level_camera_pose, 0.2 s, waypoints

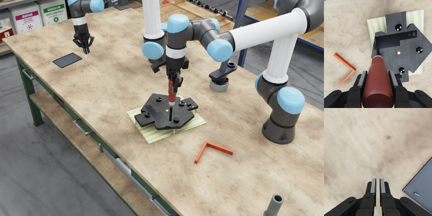R -400 974 1665, 17 96 -24, -97 20 10, 6. L 78 792 1092, 0 100 0, -34 0 94, 36. Camera 1063, 3 64 77, 100 -4 0
R400744666517596476403520510006 L520698523500600500466500594036

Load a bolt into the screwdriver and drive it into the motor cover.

R392745674507599490403509524008 L520698523500600500466500594000
